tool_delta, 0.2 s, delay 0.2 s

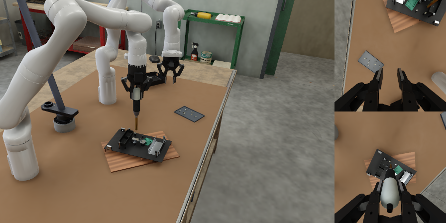R -99 571 1096, -2 100 2, 97 1 22, 31. L 45 578 1287, 0 100 0, -100 0 -1, 33. Camera 829, 3 51 86, 100 -6 0

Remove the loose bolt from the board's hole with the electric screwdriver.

R512496508501499451490 L500500500500500500500
